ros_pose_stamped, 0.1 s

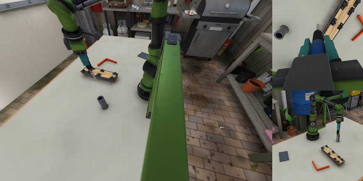R 350 79 267, 19 -13 -97, 57 -79 21, 35. Camera -3 427 540, 14 -60 -78, -97 -23 0
pose: {position: {x: 0.3503, y: 0.0791, z: 0.2670}, orientation: {x: 0.944, y: 0.310, z: 0.070, w: 0.090}}
gripper: {position: 0.0346}

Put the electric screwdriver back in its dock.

pose: {position: {x: 0.3284, y: 0.1083, z: 0.2752}, orientation: {x: 0.947, y: 0.310, z: 0.059, w: 0.063}}
gripper: {position: 0.0000}
